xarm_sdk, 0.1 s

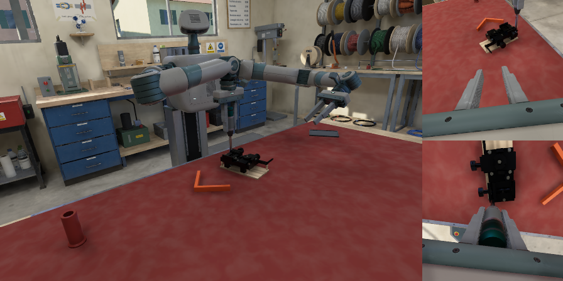R 452 -89 163, -1 0 -100, 0 -100 0, 34. L 640 216 168, -15 -82 -55, -98 18 0, 40. Base. Camera 1245 -705 481, -79 51 -35, 57 82 -7
right.set_servo_cartesian([452.1, -88.7, 162.8, 179.9, 0.5, 0.0])
right.set_gripper_position(223)
left.set_servo_cartesian([640.3, 215.8, 168.4, 179.8, -56.5, -100.1])
left.set_gripper_position(263)
base.move(0.0, 0.0, 0.0)

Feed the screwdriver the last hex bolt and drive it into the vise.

right.set_servo_cartesian([451.6, -89.1, 158.1, 180.0, 0.5, 0.0])
right.set_gripper_position(0)
left.set_servo_cartesian([640.5, 215.7, 168.3, 179.9, -56.5, -100.0])
base.move(0.1, 0.0, 0.0)
